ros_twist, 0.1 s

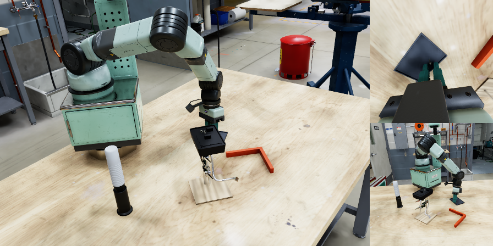R 38 388 21, 13 -5 -99, 86 51 8, 14. Camera 1174 269 727, -87 2 -49, 7 99 -9

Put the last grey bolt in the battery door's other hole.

twist: {linear: {x: 0.001, y: 0.004, z: -0.012}, angular: {x: 0.00, y: 0.00, z: 0.00}}
gripper: {position: 0.014}
